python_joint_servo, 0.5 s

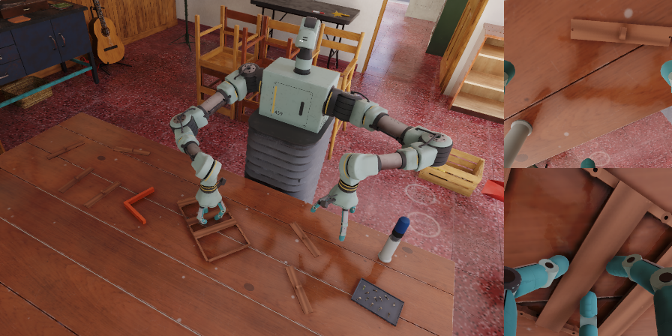R joints 69 23 -77 84 -147 113 146, 540 -110 16, -1 0 -100, 56 83 0, 40, tips 0 -30 147, 24 14 147, -22 13 147. L joints 104 64 -107 119 -118 101 -68, 415 331 139, 0 0 -100, 0 -100 0, 142, tips 0 82 147, 71 -41 147, -71 -41 147. Torso joints 305. Base. Camera 1278 366 997, -71 -30 -64, -45 89 8
right.servo_j([1.204, 0.403, -1.336, 1.472, -2.568, 1.978, 2.540])
right.gripper.move(0.040)
right.move_thumb(0.000, -0.030, 0.147)
right.move_index(0.024, 0.014, 0.147)
right.move_middle(-0.022, 0.013, 0.147)
left.servo_j([1.818, 1.124, -1.862, 2.072, -2.055, 1.759, -1.184])
left.gripper.move(0.142)
left.move_thumb(0.000, 0.082, 0.147)
left.move_index(0.071, -0.041, 0.147)
left.move_middle(-0.071, -0.041, 0.147)
torso.move(0.305)
base.move(0.000, 0.000, 0.000)

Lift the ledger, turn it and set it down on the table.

right.gripper.move(0.035)
right.move_index(0.026, 0.015, 0.147)
right.move_middle(-0.014, 0.008, 0.147)
